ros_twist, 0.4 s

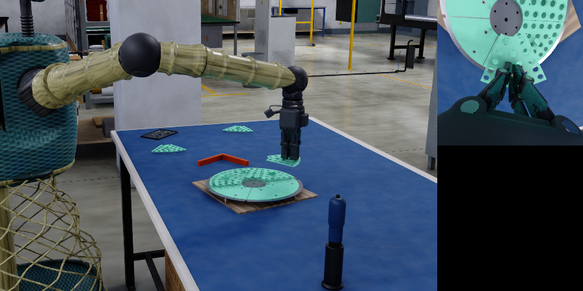R 777 -626 131, 0 2 -100, 73 68 1, 7. Base. Camera -30 -2163 646, 33 90 -27, 94 -35 0

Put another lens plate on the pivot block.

twist: {linear: {x: -0.016, y: -0.046, z: -0.028}, angular: {x: 0.01, y: 0.00, z: -0.13}}
gripper: {position: 0.000}
cmd_vel: {linear: {x: 0.000, y: 0.000}, angular: {z: 0.000}}
